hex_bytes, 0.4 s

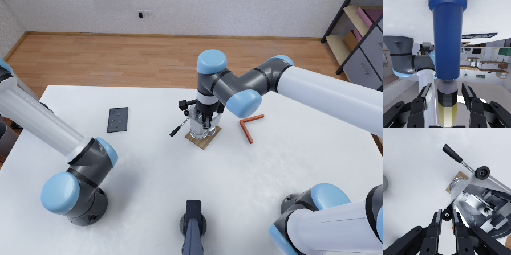R 54 628 421, 1 100 0, 3 0 100, 19. L -646 723 509, 97 0 -24, 24 0 97, 56. Camera 850, 0 85 53, 100 0 0

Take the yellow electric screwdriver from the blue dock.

8017FE8008008007FFDE88027FD8087FF800800C7E
